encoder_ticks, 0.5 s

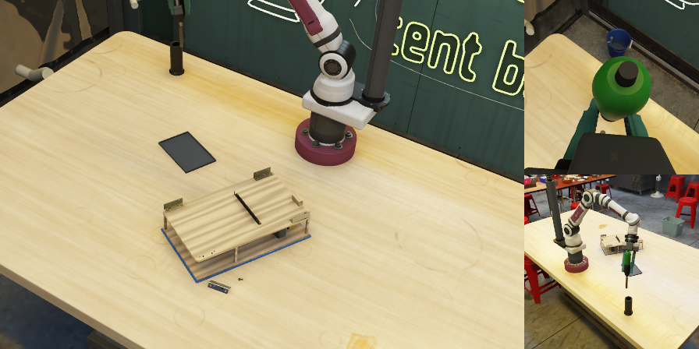R joints 80 33 79 -56 71 64, -34 -520 241, -47 -28 -84, -54 84 3, 30. Camera 1498 624 1301, -66 -36 -66, -52 85 5
2956,2427,2950,1414,2853,2776,30

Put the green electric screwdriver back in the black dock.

2998,2528,2843,1407,2832,2786,0
